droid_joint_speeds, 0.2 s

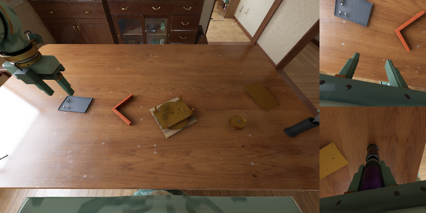R joints 89 91 -83 87 -122 104 -136, 393 -600 158, 0 1 -100, -99 -16 0, 33. L joints 73 63 -48 115 143 -143 102, 445 334 224, 0 0 -100, -1 -100 0, 60. Torso joints 271. Base. Head 0 55. Camera 166 -1 534, 57 0 -82, 0 -100 0

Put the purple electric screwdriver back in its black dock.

[-0.10, -0.01, -0.08, -0.02, 0.12, -0.23, 0.10, 1.00, 0.00, 0.00, 0.00, 0.00, 0.00, 0.00, 0.00, 0.46, 0.000, 0.000, 0.000, 0.00, 0.00, 0.00]
